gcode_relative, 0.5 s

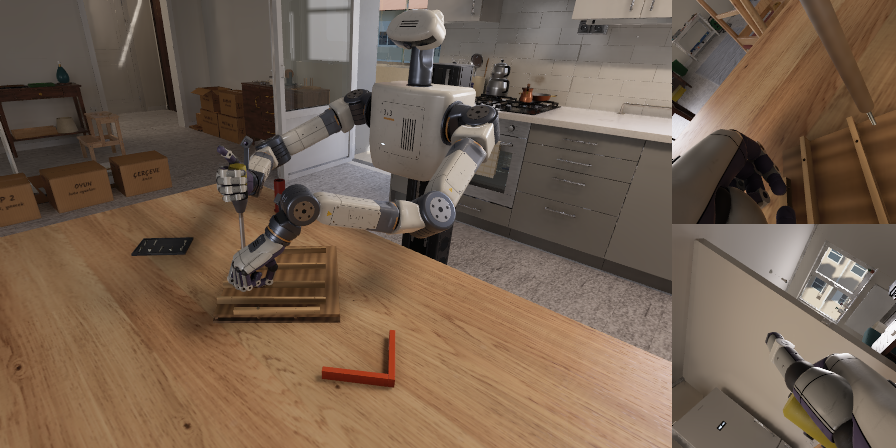R 698 51 303, 2 97 25, 97 -7 21, 0, tips 68 94 79, 21 54 91, 5 46 86, -11 43 82, -29 47 77. L 743 94 63, 0 0 -100, -91 42 0, 3, tips 17 -34 106, 18 -60 108, 7 -44 75, -10 -40 66, -21 -39 60. Base. Camera 1121 722 564, -64 -64 -43, -71 70 1

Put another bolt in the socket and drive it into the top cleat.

T2 G91 G1 X0.0 Y0.0 Z0.0 A0.0 B0.0 C0.0 S2.9
M100 (base) -0.1 48.6 7.8
